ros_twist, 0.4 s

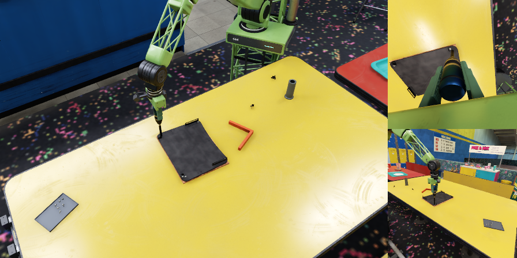R 971 -149 910, 1 -1 -100, -61 -79 0, 36. Base. Camera 1854 472 1971, -61 -31 -73, -42 91 -3

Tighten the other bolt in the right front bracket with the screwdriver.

twist: {linear: {x: 0.000, y: 0.000, z: 0.000}, angular: {x: 0.00, y: 0.00, z: 0.00}}
gripper: {position: 0.000}
cmd_vel: {linear: {x: 0.000, y: 0.000}, angular: {z: 0.000}}
